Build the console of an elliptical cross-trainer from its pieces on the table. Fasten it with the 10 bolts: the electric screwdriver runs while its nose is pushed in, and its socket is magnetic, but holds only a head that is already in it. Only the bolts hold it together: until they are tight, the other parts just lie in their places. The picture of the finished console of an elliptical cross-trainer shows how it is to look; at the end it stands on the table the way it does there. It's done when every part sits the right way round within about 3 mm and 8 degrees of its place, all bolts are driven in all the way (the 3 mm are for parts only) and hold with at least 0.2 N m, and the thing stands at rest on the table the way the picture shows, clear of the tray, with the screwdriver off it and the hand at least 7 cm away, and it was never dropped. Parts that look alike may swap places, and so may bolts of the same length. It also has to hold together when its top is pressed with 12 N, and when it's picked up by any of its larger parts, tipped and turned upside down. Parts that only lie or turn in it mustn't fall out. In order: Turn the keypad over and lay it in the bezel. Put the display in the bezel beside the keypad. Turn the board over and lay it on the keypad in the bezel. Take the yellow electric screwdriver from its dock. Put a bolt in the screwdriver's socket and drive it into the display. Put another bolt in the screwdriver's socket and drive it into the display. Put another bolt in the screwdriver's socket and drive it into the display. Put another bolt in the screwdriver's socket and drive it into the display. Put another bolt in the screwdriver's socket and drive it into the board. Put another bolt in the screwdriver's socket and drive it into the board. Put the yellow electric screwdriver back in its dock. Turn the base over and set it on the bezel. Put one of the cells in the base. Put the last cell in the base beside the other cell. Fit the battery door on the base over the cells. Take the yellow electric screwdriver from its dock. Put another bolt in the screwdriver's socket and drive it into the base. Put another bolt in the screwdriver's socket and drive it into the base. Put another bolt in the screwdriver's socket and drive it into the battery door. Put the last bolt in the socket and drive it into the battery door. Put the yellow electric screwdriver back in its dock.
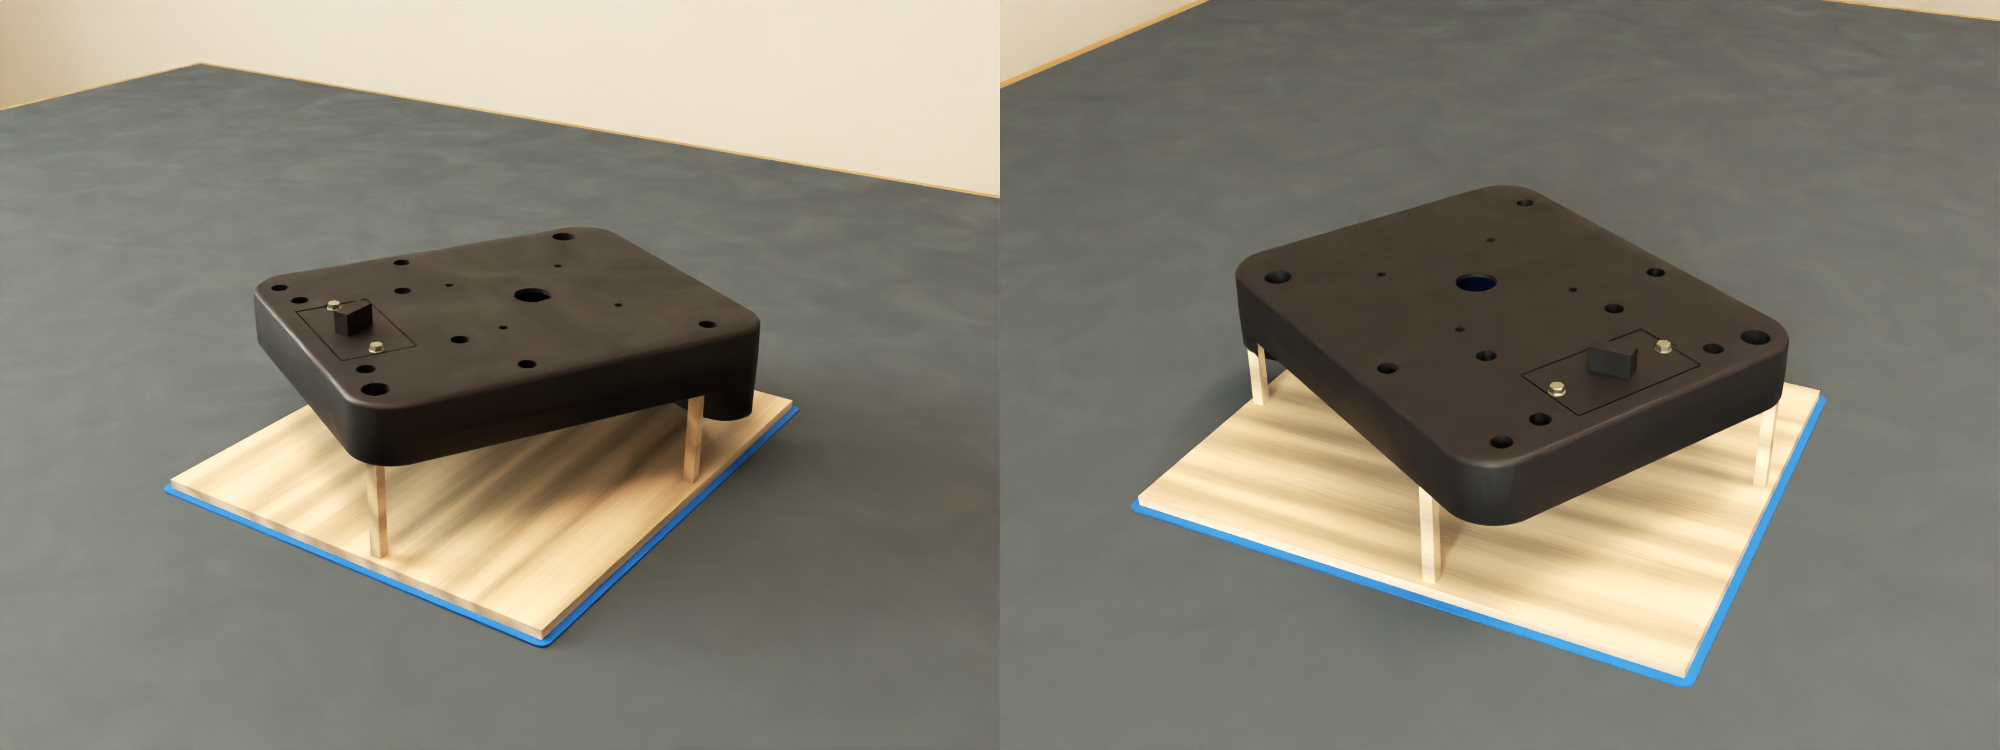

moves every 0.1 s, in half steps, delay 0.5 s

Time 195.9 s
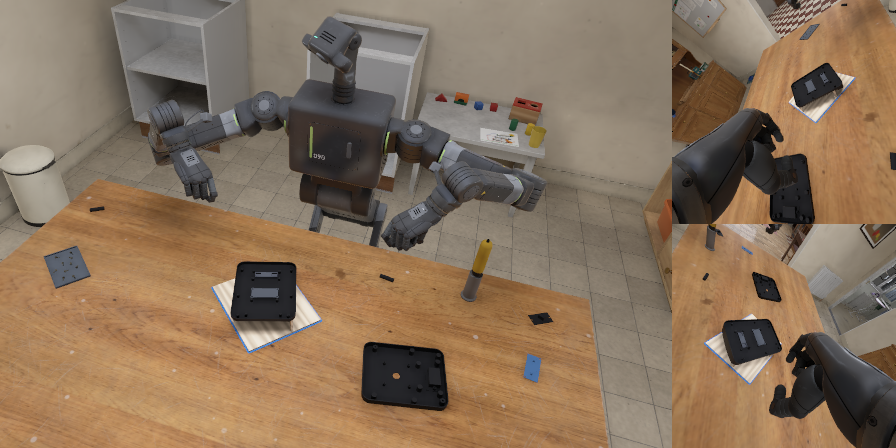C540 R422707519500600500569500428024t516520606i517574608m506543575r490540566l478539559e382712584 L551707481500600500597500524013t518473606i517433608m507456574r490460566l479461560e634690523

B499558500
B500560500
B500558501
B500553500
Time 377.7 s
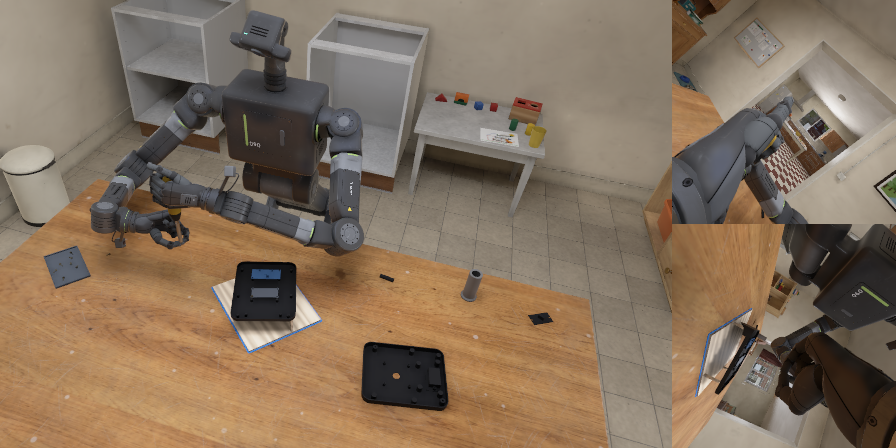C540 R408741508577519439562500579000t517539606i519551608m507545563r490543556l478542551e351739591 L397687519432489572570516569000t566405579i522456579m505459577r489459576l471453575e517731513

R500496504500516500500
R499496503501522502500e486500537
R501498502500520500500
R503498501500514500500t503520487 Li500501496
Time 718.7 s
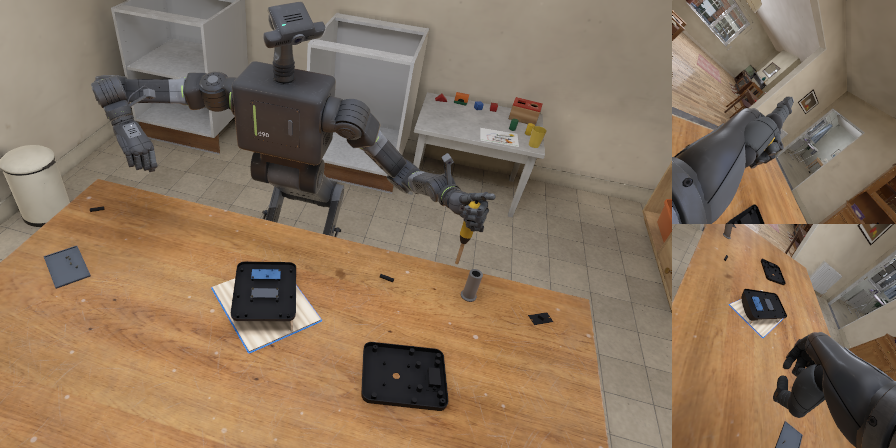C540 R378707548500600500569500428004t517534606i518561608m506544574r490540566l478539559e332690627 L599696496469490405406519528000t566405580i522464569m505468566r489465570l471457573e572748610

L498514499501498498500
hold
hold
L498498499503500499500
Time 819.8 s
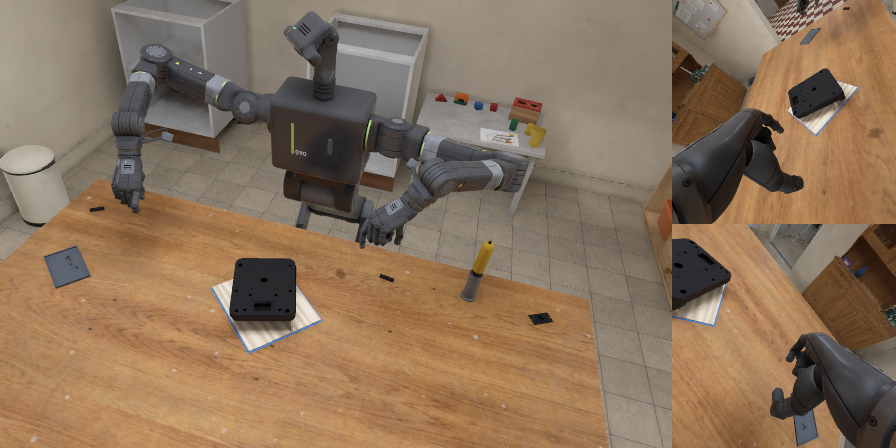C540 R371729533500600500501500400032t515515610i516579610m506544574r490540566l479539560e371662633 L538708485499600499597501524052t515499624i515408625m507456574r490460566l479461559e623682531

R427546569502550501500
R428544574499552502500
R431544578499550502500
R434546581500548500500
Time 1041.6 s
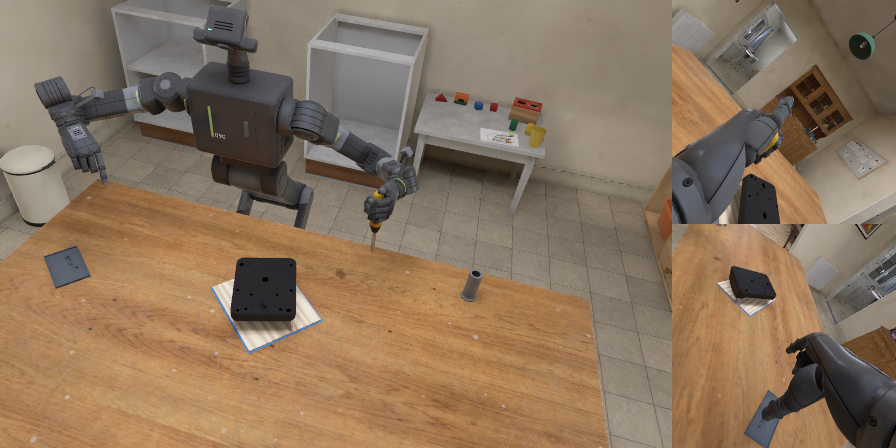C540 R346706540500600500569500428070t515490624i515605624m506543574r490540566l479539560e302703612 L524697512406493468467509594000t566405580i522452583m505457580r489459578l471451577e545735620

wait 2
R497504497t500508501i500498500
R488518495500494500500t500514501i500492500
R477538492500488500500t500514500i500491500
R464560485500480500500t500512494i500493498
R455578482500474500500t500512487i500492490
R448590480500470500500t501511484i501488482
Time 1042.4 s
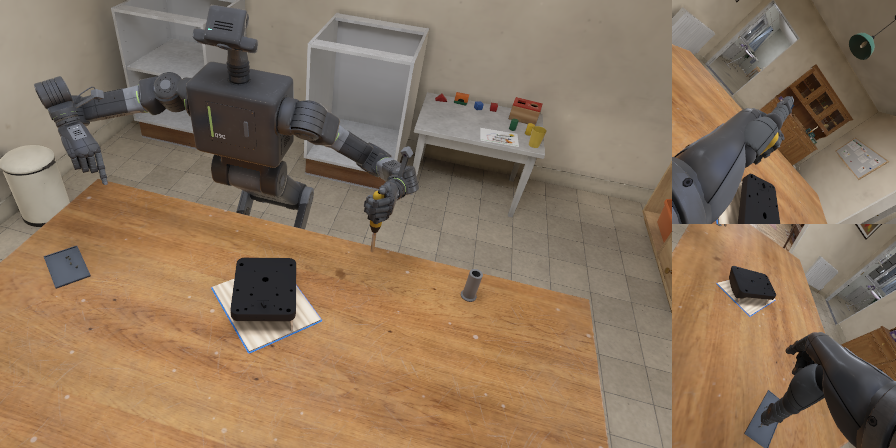C540 R345707540500600500569500428067t515490623i515599626m506543574r490540566l479539560e302703612 L524697512406493468467509594000t566405580i522452583m505457580r489459578l471451577e545735620

R446592478500468500500t501509488i501490484
R445594476500466500500t501511494i501491492
R447596476500466500500t501510498i501490498
R447598474500466500500t501511500i501488500
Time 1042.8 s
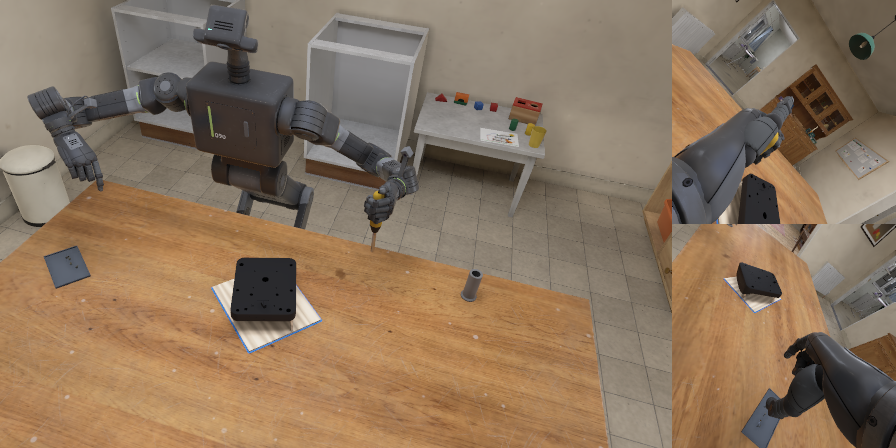C540 R340717538500600500577500436041t515509618i515587623m506543574r490540566l479539560e302707615 L524697512406493468467509594000t566405580i522452583m505457580r489459578l471451577e545735620

R446594472499468502500i502488500
R447594474499468502500i501495500
R445594476499468502500t500503500i500496500
R451590481500468500500t500501500i500499500
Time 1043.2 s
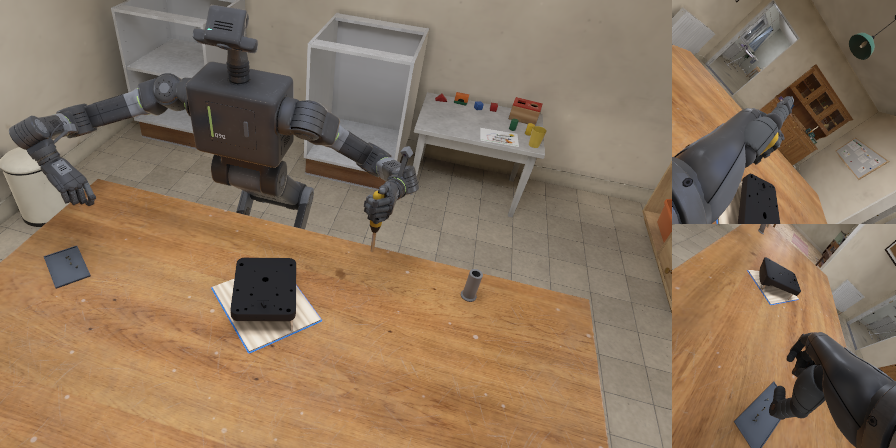C540 R329735534501600500589499455021t517522606i517572608m506543574r490540566l479539560e305714613 L524697512406493468467509594000t566405580i522452583m505457580r489459578l471451577e545735620

R457582481500472500500t500501498i501492498m500500499r500500498l500501499
R469572486501480502500t501509494i503486493m500500497r500500497l501500497
R479560492499486502500t502518490i504482488m500500497r500500497l501500497
R489546497t502514493i502490493m500500497r500500497l501500497
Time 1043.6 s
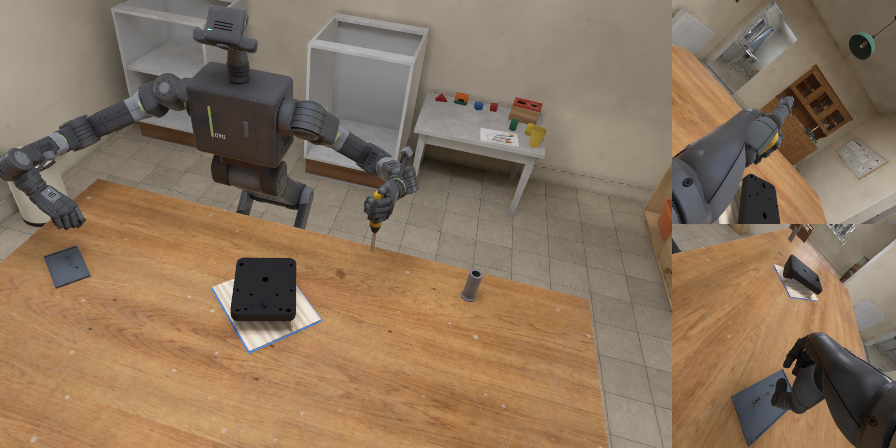C540 R319754529500600500597500475008t517530607i518562608m506543574r490540566l479539560e309719605 L524697512406493468467509594000t566405580i522452583m505457580r489459578l471451577e545735620

R495532497t500496504i498510505m500500503r500500502l500500502
R499518498m500500502r500500502
R499506498m500500502
Ri499503502m500500501r500500502
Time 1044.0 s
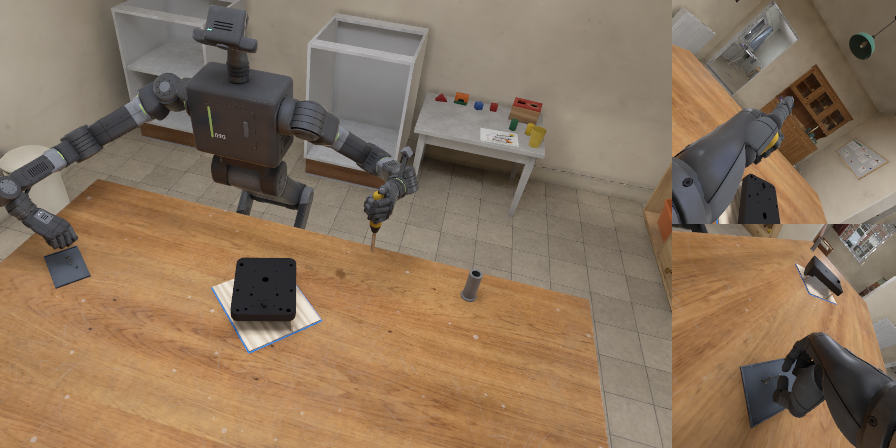C540 R312769527501600500599499490000t518538602i520550602m506544571r490540564l479539557e312722596 L524697512406493468467509594000t566405580i522452583m505457580r489459578l471451577e545735620

hold
hold
hold
hold
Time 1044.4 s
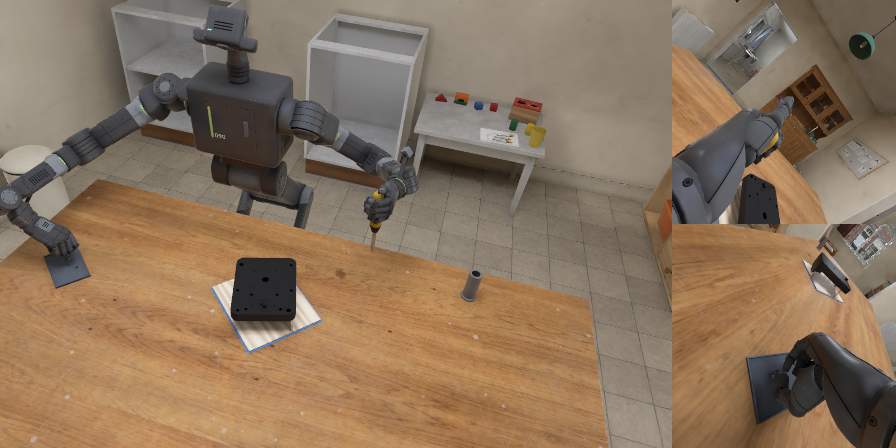C540 R312773526500600500600500491002t518535606i519559607m507543573r491540565l479539559e313724595 L524697512406493468467509594000t566405580i522452583m505457580r489459578l471451577e545735620

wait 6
R500502500
R501506502
R501510504
R501512504
R502512506
R501512504
R501510504
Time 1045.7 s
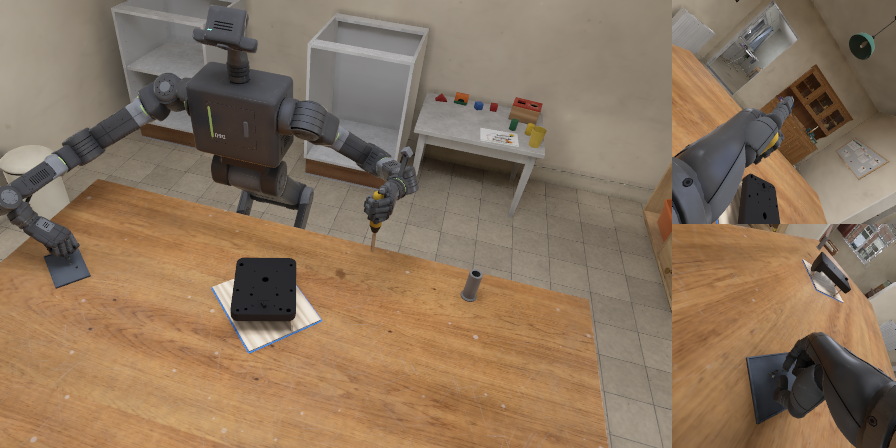C540 R312773526500600500600500491003t518534606i518560608m507543574r491540566l479539559e313724596 L524697512406493468467509594000t566405580i522452583m505457580r489459578l471451577e545735620

R501510504
R501512502
R498512501
R498512501
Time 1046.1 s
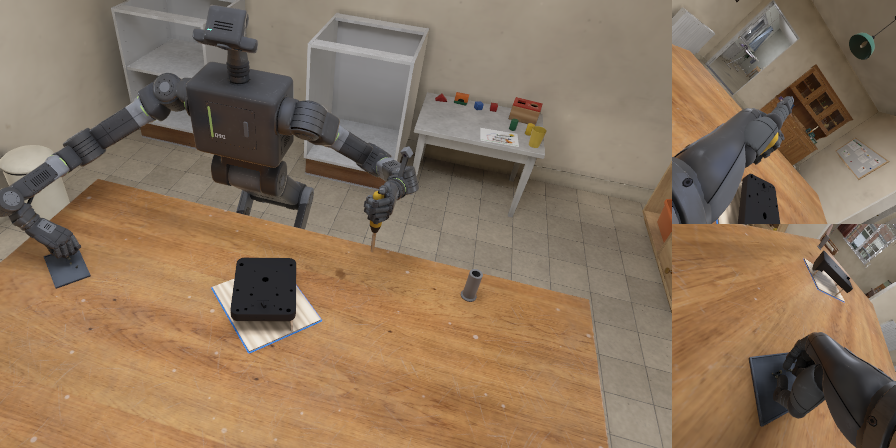C540 R312775528500600500600500491003t518534606i518560608m507543574r491540566l479539559e314725597 L524697512406493468467509594000t566405580i522452583m505457580r489459578l471451577e545735620

R498512501
R500512500
R499512498
R500510500
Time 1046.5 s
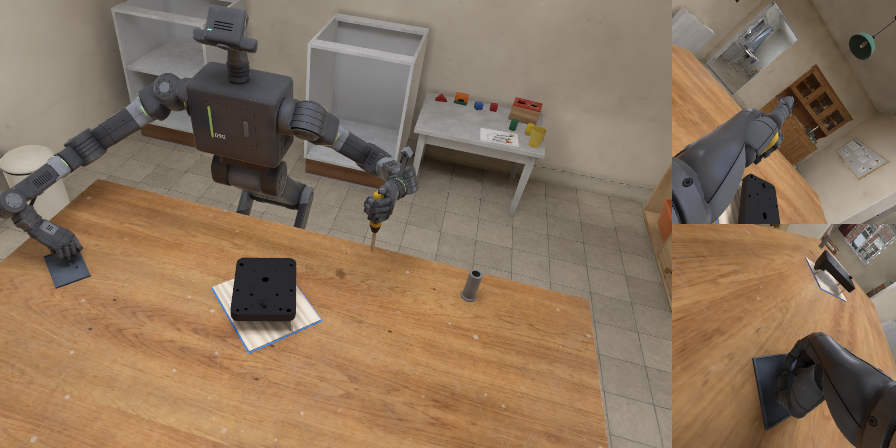C540 R312778528500600500600500491003t518534606i518560608m507543574r491540566l479539559e314725597 L524697512406493468467509594000t566405580i522452583m505457580r489459578l471451577e545735620

hold
R498498501
R498498499
Ri500501500
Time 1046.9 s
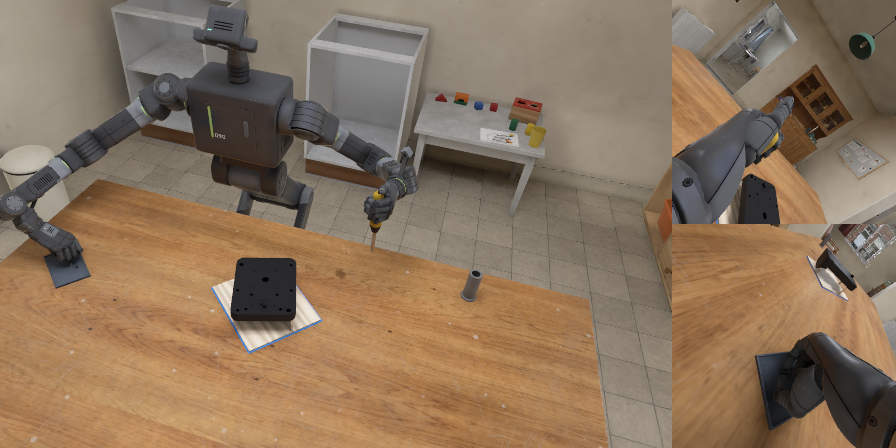C540 R312780528500600500600500491003t518534606i518560608m507543574r491540566l479539559e314726597 L524697512406493468467509594000t566405580i522452583m505457580r489459578l471451577e545735620

R499500498
hold
hold
hold
hold
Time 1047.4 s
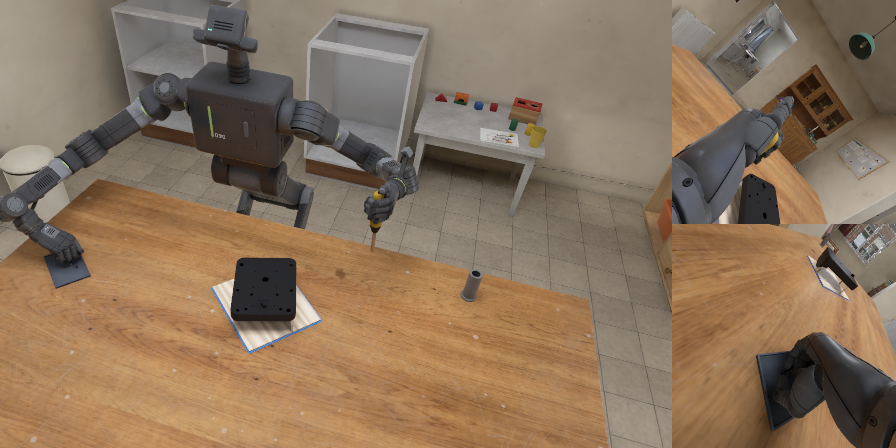C540 R312780528500600500600500491003t518534606i518560608m507543574r491540566l479539559e314726597 L524697512406493468467509594000t566405580i522452583m505457580r489459578l471451577e545735620

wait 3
R500498500
Rt499505500i500495500
hold
Rt500504500i501495500
Ri500495500
Ri500495500
Rt500501500
Rt500503500
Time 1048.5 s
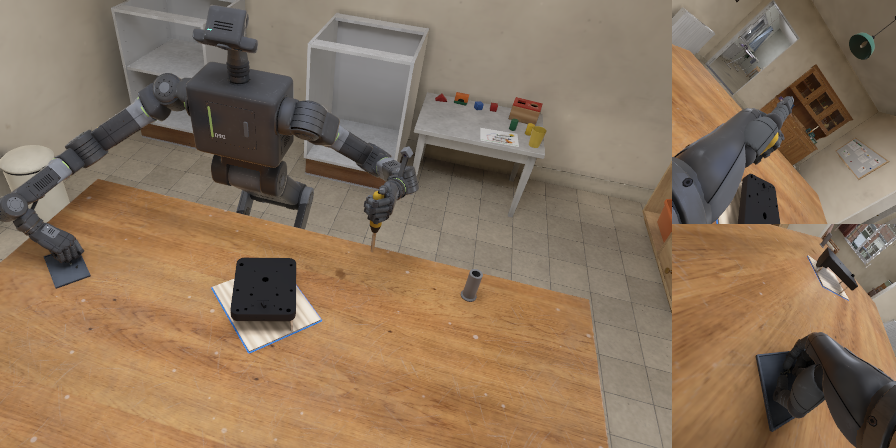C540 R312780528500600500600500491000t517536606i518558608m507543574r491540566l479539559e314726597 L524697512406493468467509594000t566405580i522452583m505457580r489459578l471451577e545735620

Rt500499500
Rt501502499i501497498r499501499
Rt501504497i501495496m500500497r500500497l500500498
Ri501495497r500500497
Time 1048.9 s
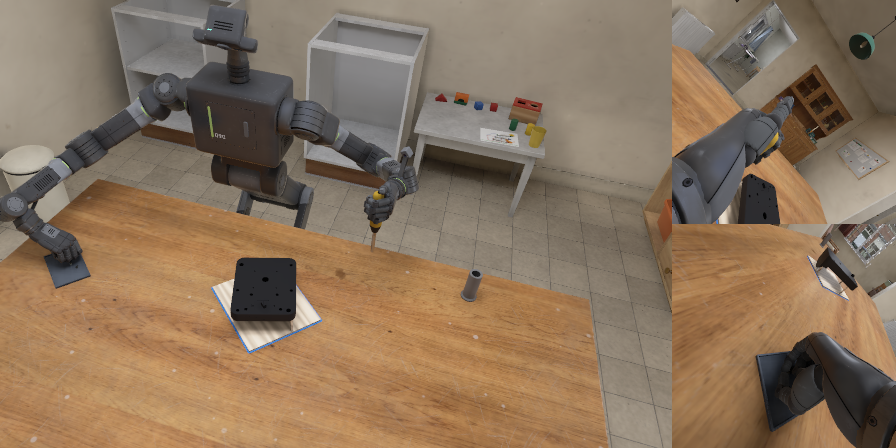C540 R312780528500600500600500491000t518539606i519552608m507543574r491540566l479539559e314726597 L524697512406493468467509594000t566405580i522452583m505457580r489459578l471451577e545735620

Rt500505497i501494497m500500497r500500497l501500497
R499498498m500500497r500500497
R500496500m500500497r500500497l501501498
R500494500m500500497r500500497l500500498
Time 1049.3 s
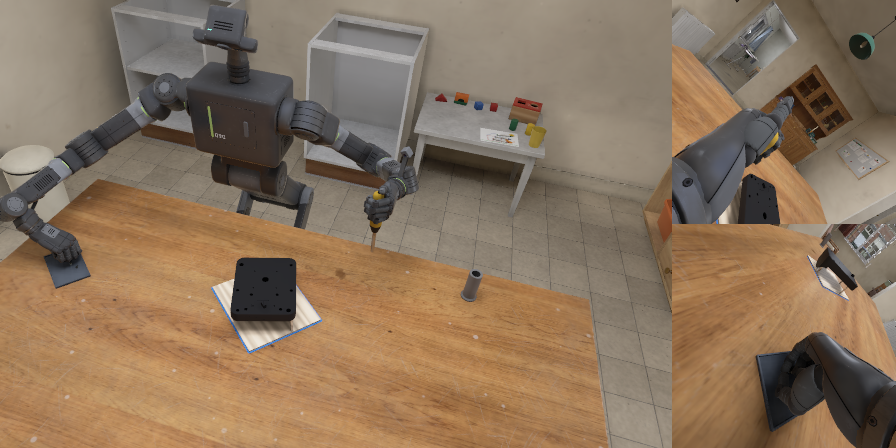C540 R312780528500600500600500491000t518539606i519552608m507543574r490540566l479539559e314726597 L524697512406493468467509594000t566405580i522452583m505457580r489459578l471451577e545735620

R498492501m500500497r500500497l500500498
R498494501m500500497l500500498
Rm500500497r500501498l500501498
hold
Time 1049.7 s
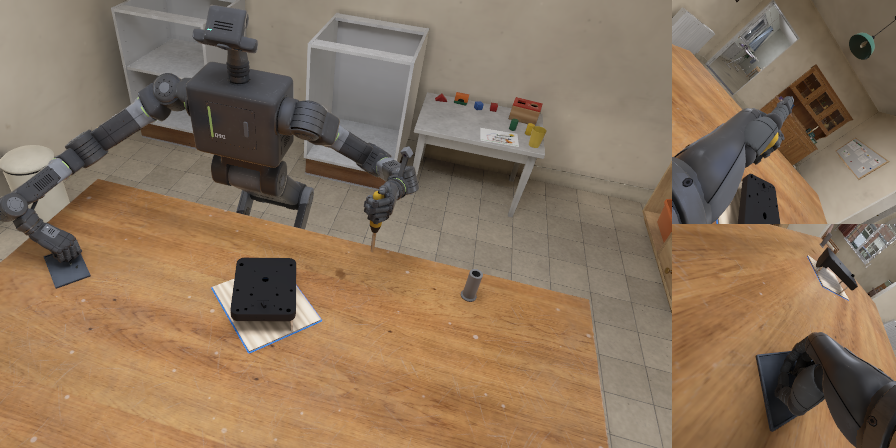C540 R312780528500600500600500491000t518539606i519551608m507544569r490540562l480539556e314726597 L524697512406493468467509594000t566405580i522452583m505457580r489459578l471451577e545735620

Rm500501498r499501498l500501499
Rr499501499l500501499
hold
Rr500501499l500501499
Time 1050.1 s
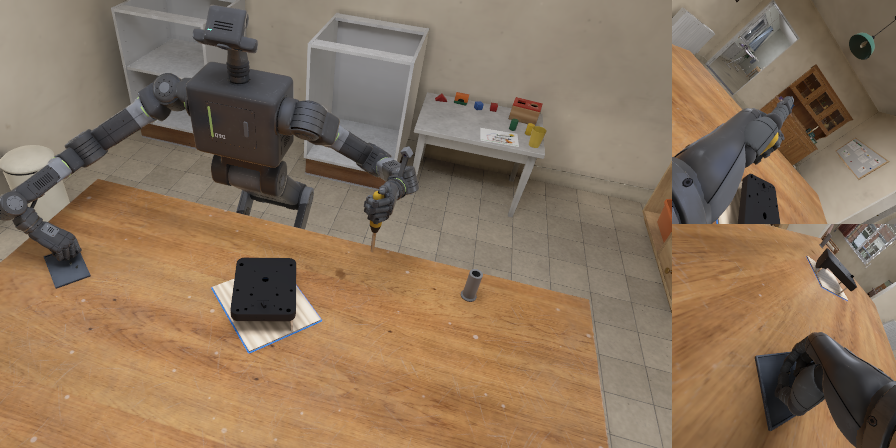C540 R312779528500600499600500491000t518539606i519551608m507544565r491540559l479540553e314726597 L524697512406493468467509594000t566405580i522452583m505457580r489459578l471451577e545735620

Rr500501499
Rr500502499
hold
Rt501510494i502491494m500500501r500501501l500500501
Rt502517489i503485488r500500501
R499498498t503521486i505482485 L496498495502500499500
R499494498 L492500488504500505500
R499490498t503521485i504481484m500500499r500500499l501500499 L486502475507500510500
R498484501 L479504458511500518500r500500496
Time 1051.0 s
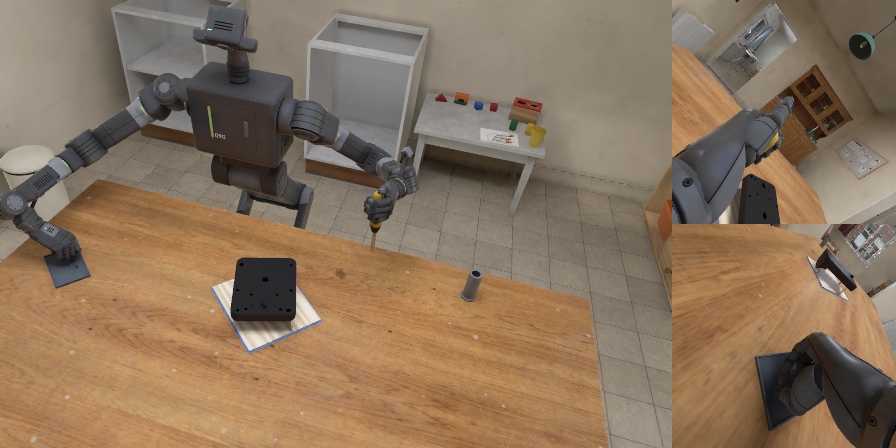C540 R312779528500600500600500491000t518539606i519551608m507545563r490543556l478542551e314726597 L524697512406493468467509594000t566405580i522452583m505457580r489459578l471451577e545735620

R500480500l500500499 L469504444515500523500
R502476499 L457508431519500528500
R506474500498498499500 L445508424522502531500
R511472501493496496500 L430510418522504531500e544468431
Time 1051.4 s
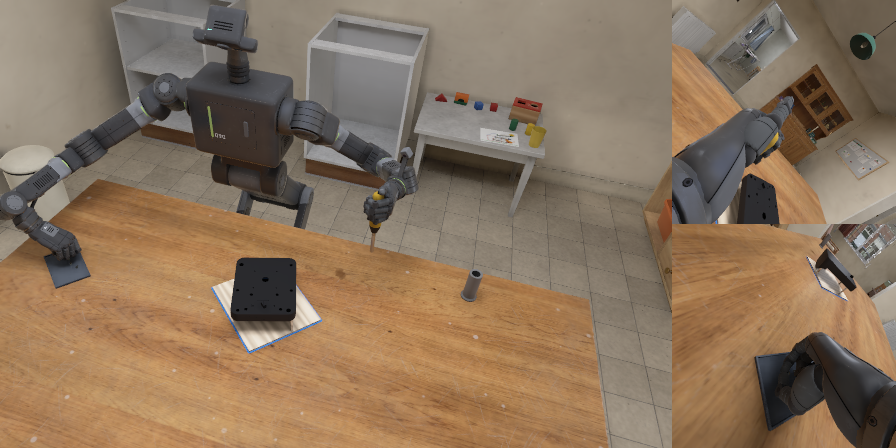C540 R312778528500600500600500491000t518539606i519551608m507545564r490543557l478542552e314726597 L524697510406490468467507594000t566405580i522452583m505457580r489459578l471451577e546735619

R519474501488492493500 L420510417521506529500i500501496
R525480499483490492500 L411508422518506526500
R529482500481488491500 L404504428517508524500
R532486501481486491500 L402498437514510519500
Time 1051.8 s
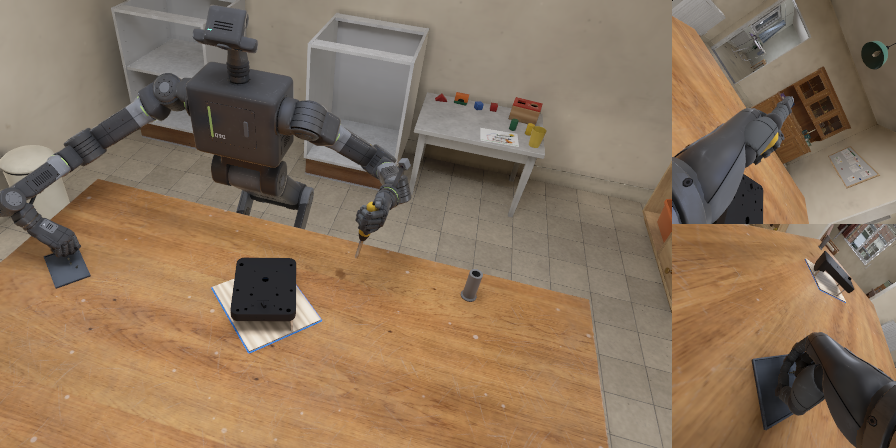C540 R313775528500600499600500491000t518539606i519551608m507545563r490543556l478542551e313725598 L517698499408478467468492594000t566405580i522452583m505457580r489459578l471451577e551733611

R533484499478484490500 L400492442513510517500
R537484498476484488500 L398488449512510513500
R537482498476486488500 L397484455512512511500
R535484498476486490500 L400482463509512510500r500500496
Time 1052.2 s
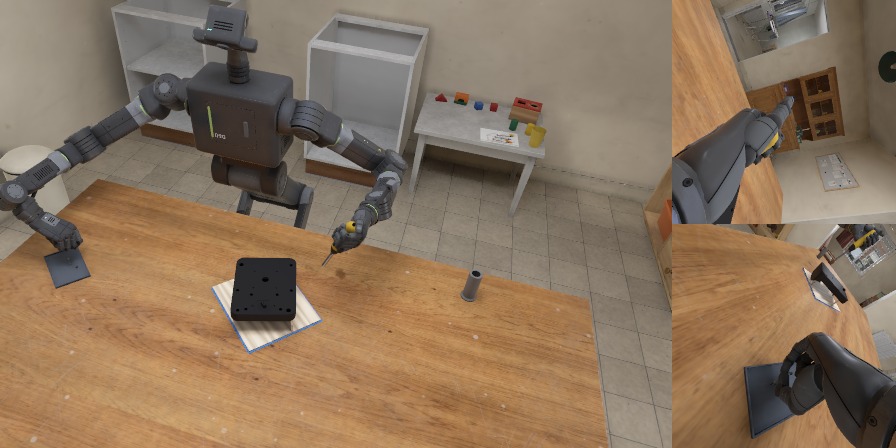C540 R317770528504599491600496496000t518539606i519551608m507545563r490543556l478542551e312725602 L502700484412464468476475594000t566405580i522452583m505457580r489459578l471451577e558728593

R531484499476486490500 L401478468507510508500
R531486499476486490500 L400474473506510507500e474474403
R531486499478486490500 L403468476503512503500m500500495e467478409
R535486498478486490500 L398466480503514503500e461474409
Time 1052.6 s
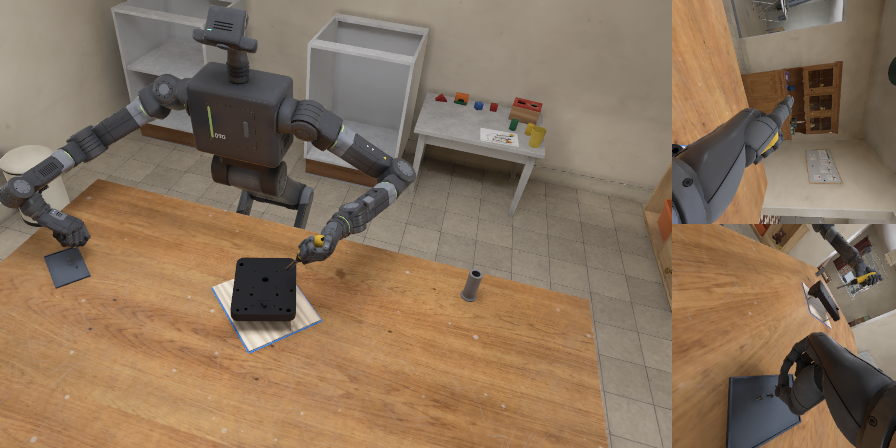C540 R324767527512596477599489508000t518539606i519551608m507545563r490543556l478542551e313727606 L483698473415456472487466593000t566405580i522452583m505457580r489459577l471451577e560722572

R535484500476484488500 L395460483503514503500e456460406
R537484500474484489500 L393458489502514501500e453452410
R537484500474484489500 L391454496500514500500e450450413
R537482500474484489500 L391454505498514499500e446450420
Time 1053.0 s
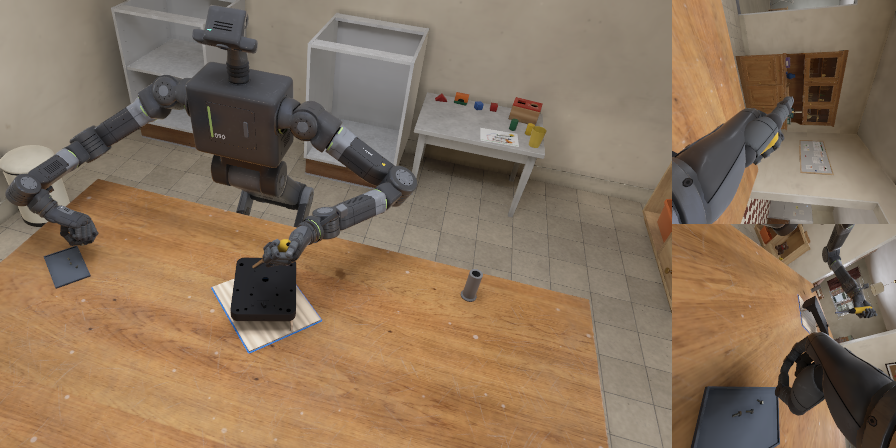C540 R331764526521591464597486519000t518539606i519551608m507545563r490543556l478542551e313730609 L463694467416451477496462592000t566405580i522452583m505457580r489459577l471451577e554719553

R537482500476484488500 L393456512496514499500e441454427
R539480499476484488500 L392452517494514500500e436450431
R539484499476484488500 L391454519493514498500
R537484500474484489500 L392452523493514496500e428452440
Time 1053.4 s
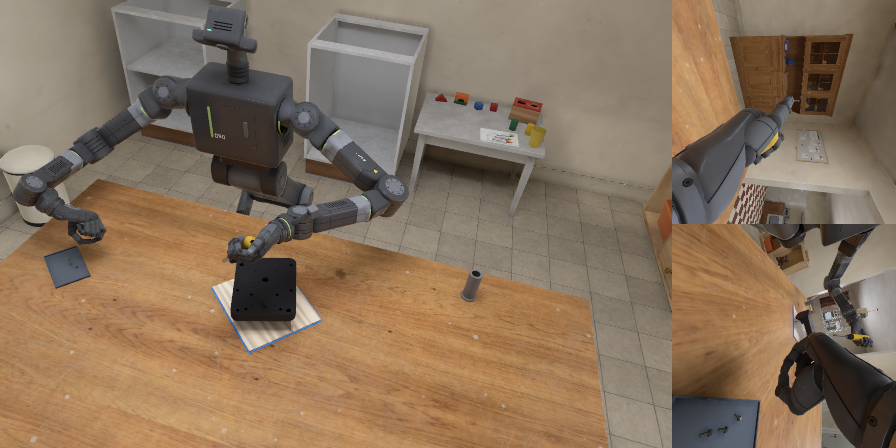C540 R338761525531582452593483531000t518539606i519551608m507545563r490543556l478542551e315732611 L443687463415449484506461592000t566405580i522452583m505457580r489459577l471451577e545712536

R537486500474484489500 L391456527493514496500i500501496e426452445
R537484500474484491500 L397458532490514495500
R539484499476484490500 L400462537488514495500
R539482499474484489500 L400462544488514493500e423464466
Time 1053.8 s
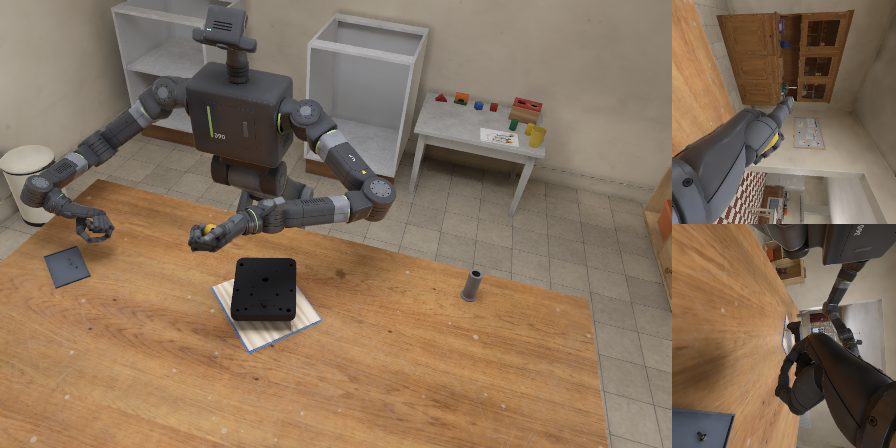C540 R345758524542571443588482544000t518539606i519551608m507545563r490543556l478542551e318736611 L422679465415448494514465593000t566405580i522452583m505457580r489459577l471451577e533705523

R537484500474486489500 L401464547486514494500e423462470
R539484499474486489500 L402466551483514492500
R541484498476484490500 L407474558483514490500
R541484498476484490500 L411482565481514491500
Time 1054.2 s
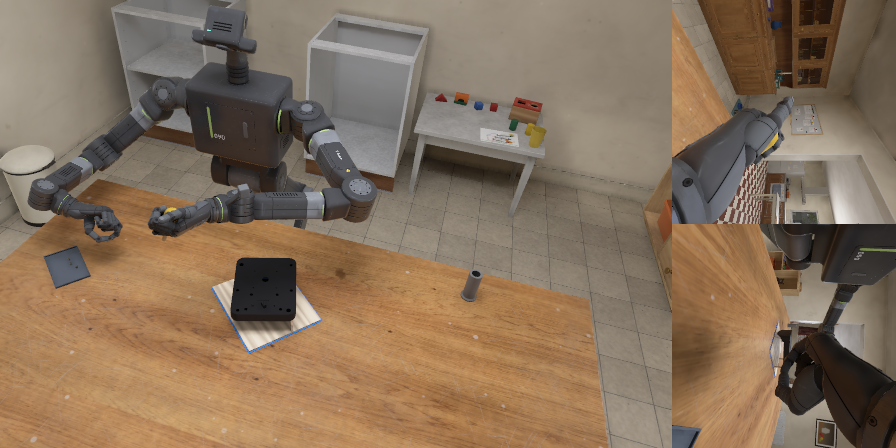C540 R353755523553557438582485556000t518539606i519551608m507545563r490543556l478542551e321740611 L401672471413451505523471593000t566405580i522453583m505457580r489459577l471451577e518698514

R541484498476484490500 L416486570478514490500
R539486497476486490500 L419496573476514488500r500500496
R538486493479486492500e515510481 L423498572474514489500
R537486491481488493500 L424516574473514487500
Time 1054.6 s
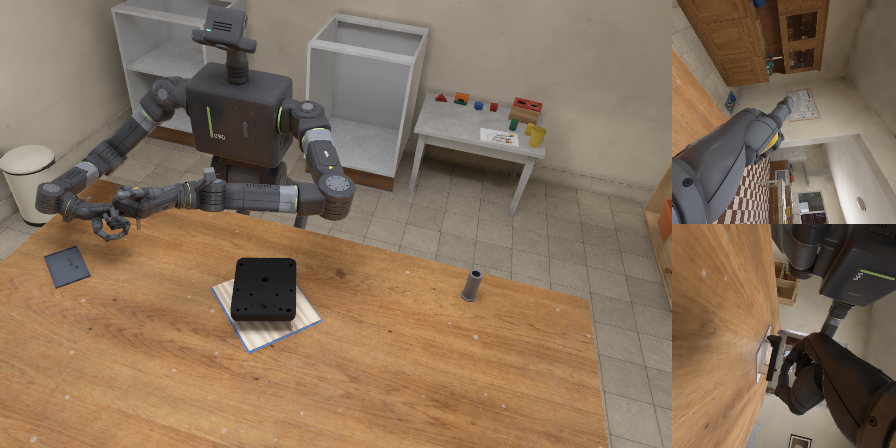C540 R361751523563542435575490565000t518539606i519551608m507545563r490543556l478542551e325743609 L382666480413455519531479593000t566405580i522453583m505457580r489459577l471451577e503692509

R536486487486492494500 L427528571473514487500
R533488484 L433538571471514486500
R529492483498498499500 L443542569473512487500
R525494485 L455540559476510488500
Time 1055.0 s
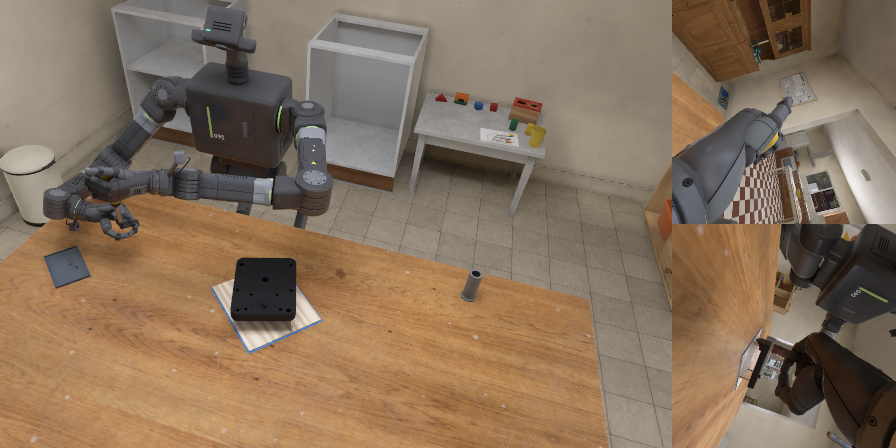C540 R368748522572528436567496574000t518539606i519551608m507545563r490543556l478542551e328746606 L365665494412465533538491592000t566405580i522453583m505457580r489460577l471451577e490688507

R519494486 L464538550481508491500
R516496489 L479532529488506493500
R514496492 L492530517
L501518504
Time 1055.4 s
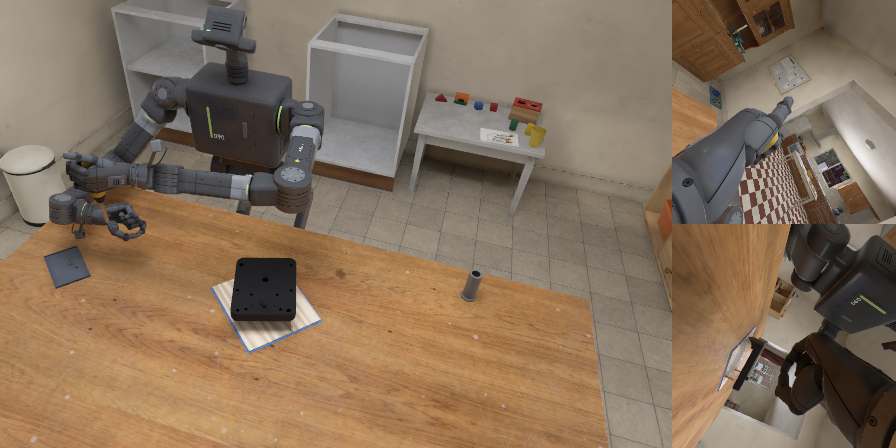C540 R375746519576520438563500577000t518539606i519551608m507545563r490543556l478542551e331748602 L351672508414480547547504588000t566405580i522453583m505457580r489460577l471451577e478688508

L503506503498500499500
hold
hold
hold
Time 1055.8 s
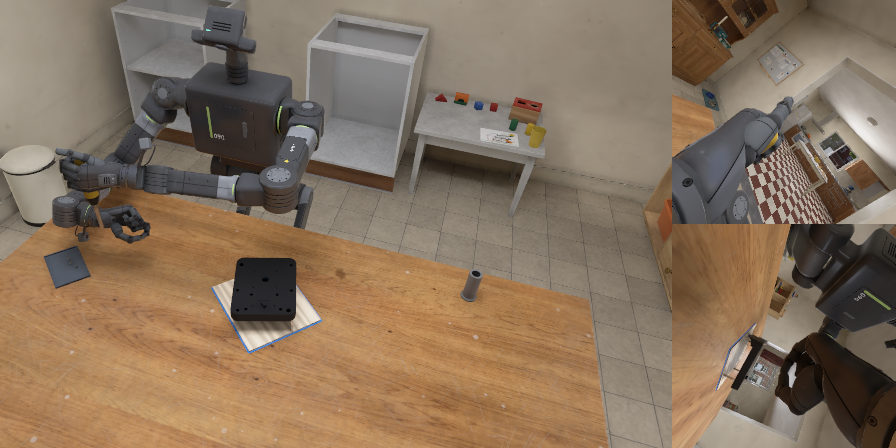C540 R378746516576520438563500578000t518539606i519551608m507545563r490543556l478542551e333748600 L344680517416489553552511585000t566405580i522453583m505457580r489460577l471451577e473691509

hold
hold
hold
hold
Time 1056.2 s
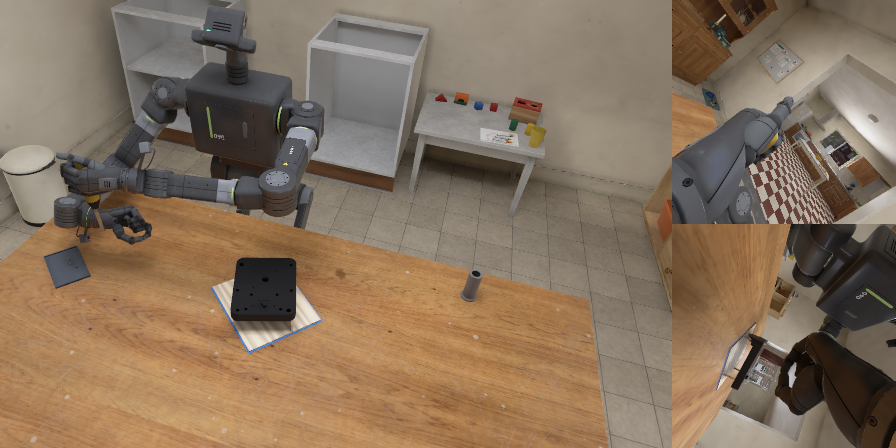C540 R379745516576520438563500578000t518539606i519551608m507545563r490543556l478542551e333748599 L344682517416490553552511585000t566405580i522453583m505457580r489460577l471451577e473692509

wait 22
Ri504481485
L505496503
L514500506498504501500
L528504511498510501500
L544508516500518500500
L554506522499522498500
L562508526499524498500i500501496
L562508526498524501500
L560510526500524500500
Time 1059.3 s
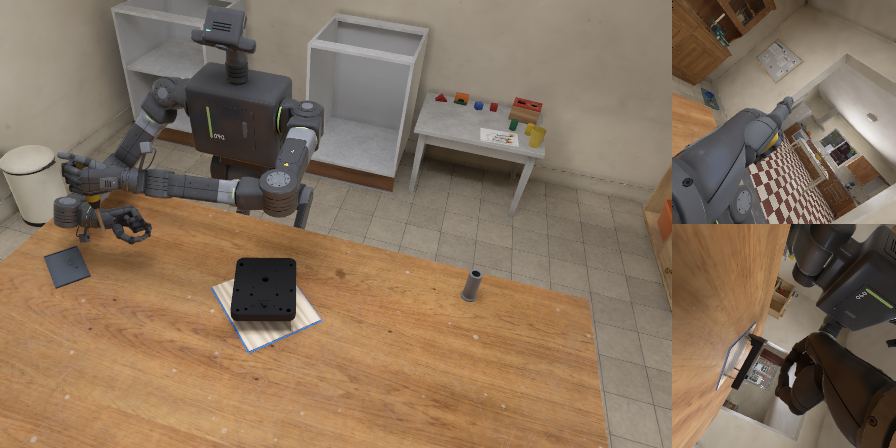C540 R379745516576520438563500578000t518540606i519551608m507545563r490543556l478542551e333748599 L346682518417490555554512583000t566405580i522453583m505457580r489460577l471451577e475695509

R502498501 L556510528500526500500
L550508527498524501500
L544510523498520501500
L532510518498514501500
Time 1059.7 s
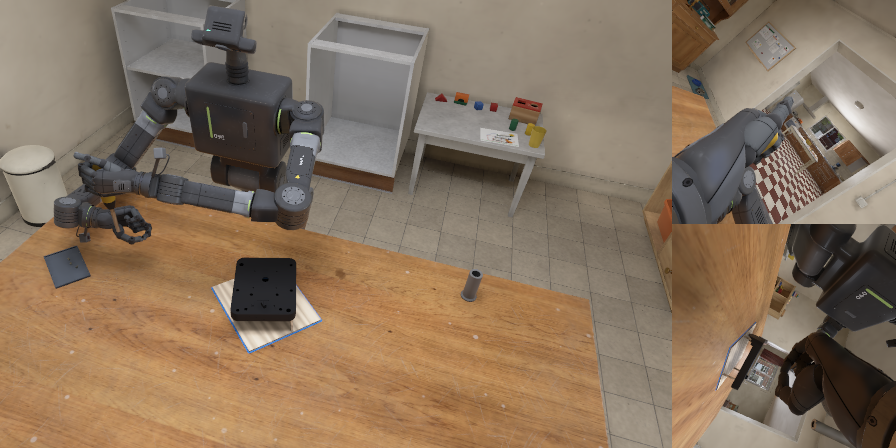C540 R379745516576520438563500578000t518540606i519551608m507545563r490543556l478542551e333748599 L357684522426490567566511574000t566405580i522453583m505457580r489460577l471451577e484707510

L520510513500510500500
L510506507i500501496
hold
L502498501
